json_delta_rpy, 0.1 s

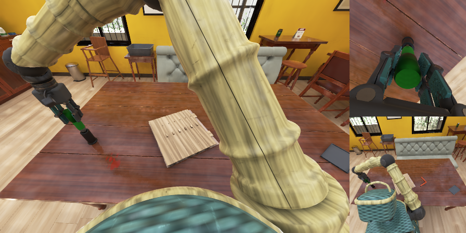R 590 357 190, 0 0 -100, -6 100 0, 36. Base. Camera 131 -16 548, 71 -14 -69, -20 -98 0

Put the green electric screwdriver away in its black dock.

{"arm": {"position": {"x": -0.3, "y": 0.0, "z": -1.5}, "grip": 0.00}}
